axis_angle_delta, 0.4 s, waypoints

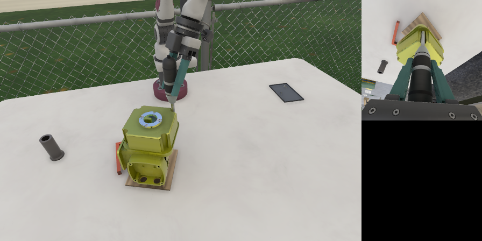R 399 -58 271, 17 -38 -91, 92 40 1, 36. Camera 866 -125 561, -74 15 -65, 22 97 -4

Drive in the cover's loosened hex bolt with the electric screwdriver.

position: 0.0 0.0 0.7; rotation: -0.42 -0.14 0.90 0.1; gripper: 0.0
